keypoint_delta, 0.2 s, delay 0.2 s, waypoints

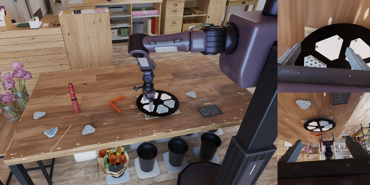R 617 600 1146, -75 64 -15, 20 0 -98, 100. L 54 801 1008, 0 100 -1, -30 1 95, 104. Base. Camera 1644, -1 58 82, 100 1 0

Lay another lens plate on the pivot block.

R502501501 L502499501 B497516500
